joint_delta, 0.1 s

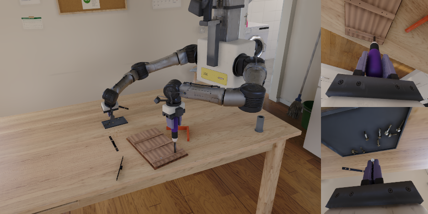R joints 73 34 -83 64 56 -100 -51, 635 -370 53, -8 -49 -87, 99 -17 0, 2. L joints 87 38 -85 95 88 -94 -32, 558 188 185, 0 0 -100, -100 -3 0, 35. Torso joints 414. Base. Camera 1201 984 763, -52 -73 -43, -80 60 -4

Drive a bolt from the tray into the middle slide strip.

R502505501512496500508502 L497500498502497502502467 B500500500
